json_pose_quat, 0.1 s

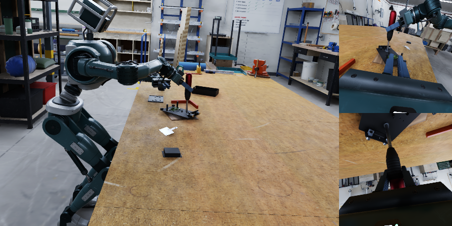R 581 -128 158, 79 14 -60, -18 98 0, 34. L 461 72 115, 33 -94 -5, -94 -33 -1, 12. Base. Camera 434 -1713 511, 3 95 -30, 100 -1 6
{"right": {"position": [0.581, -0.128, 0.158], "rotation": [0.447, -0.080, 0.890, 0.038], "gripper": 0.034}, "left": {"position": [0.461, 0.072, 0.115], "rotation": [0.395, 0.588, -0.421, 0.566], "gripper": 0.012}, "base": [0.000, 0.000, 0.000]}

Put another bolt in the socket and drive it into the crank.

{"right": {"position": [0.581, -0.128, 0.152], "rotation": [0.441, -0.079, 0.893, 0.039], "gripper": 0.000}, "left": {"position": [0.462, 0.072, 0.115]}}
